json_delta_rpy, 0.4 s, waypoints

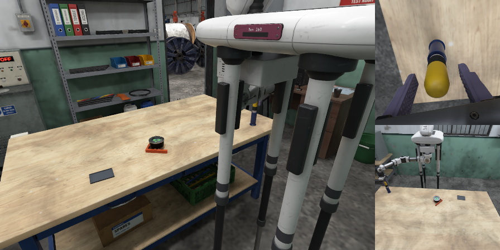R 565 -568 173, 0 0 -100, 99 11 0, 62. Base. Camera -361 636 678, 75 -50 -42, -56 -83 -2

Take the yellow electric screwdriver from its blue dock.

{"arm": {"position": {"x": 0.3, "y": 0.0, "z": -44.0}, "rotation": {"roll": -0.4, "pitch": 0.3, "yaw": 0.0}, "grip": 0.39}}
